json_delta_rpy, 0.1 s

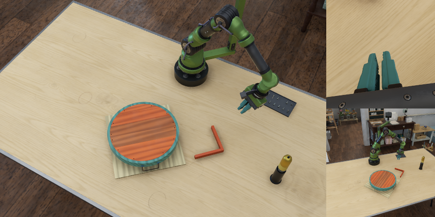R 322 131 83, -9 -35 -93, -93 -29 20, 11. Camera 1132 -463 1468, -54 15 -83, 28 96 -1

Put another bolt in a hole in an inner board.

{"arm": {"position": {"x": -6.0, "y": 23.3, "z": -1.9}, "rotation": {"roll": 3.1, "pitch": -0.5, "yaw": 1.9}}}
